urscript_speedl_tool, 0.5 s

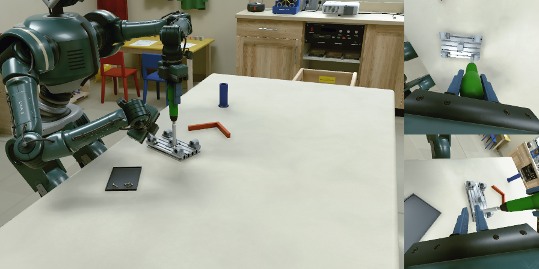R -178 552 1312, 6 62 79, 50 -70 51, 16. L -101 464 1384, -1 100 0, 62 1 -78, 36. Base. Camera 682, 0 39 92, 100 1 0

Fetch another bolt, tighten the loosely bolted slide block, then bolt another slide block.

speedl(in_tool([0.005, -0.030, -0.024, 0.29, -0.06, -0.66]), a=5) # right
rq_move(218) # right
speedl(in_tool([0.000, 0.000, 0.000, 0.00, 0.00, 0.00]), a=5) # left
rq_move(194) # left
set_base([0.000, 0.000, 0.000])
